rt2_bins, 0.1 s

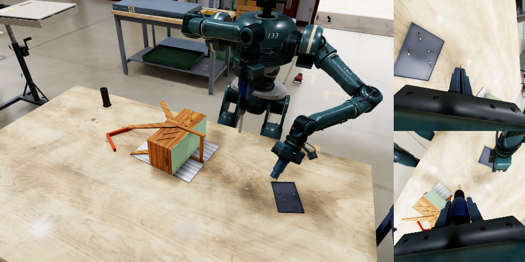R 469 60 372, -1 0 -100, 56 83 0, 35. L 557 234 120, 51 -23 -83, 50 -70 51, 2. Base. Camera 1315 269 860, -72 -34 -61, -43 90 1

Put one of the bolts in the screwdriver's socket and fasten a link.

0 128 128 128 128 128 128 252 126 124 131 126 118 117 255 128 128 128
